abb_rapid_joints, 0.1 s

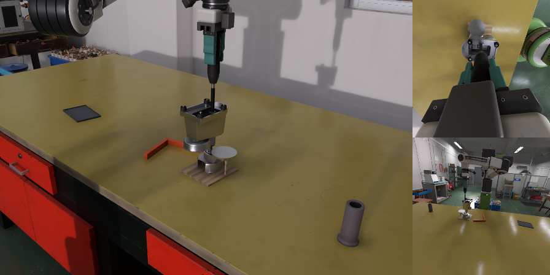R joints -29 99 80 119 -103 -94 -16, 632 -181 1102, 0 0 -100, -97 -25 0, 33. Torso joints 429. Base. Camera -114 -842 1346, 67 61 -43, 68 -73 2
MoveAbsJ [-29.1,99.3,80.1,119.1,-103.0,-93.9,-15.6], vmax, fine, tool0;
g_MoveTo 32.6;
Set_torso [428.7];
Set_base [0.0,0.0,0.0];

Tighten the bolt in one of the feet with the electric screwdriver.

MoveAbsJ [-29.2,99.2,80.1,119.2,-102.9,-93.8,-15.6], vmax, fine, tool0;
g_MoveTo 0.2;
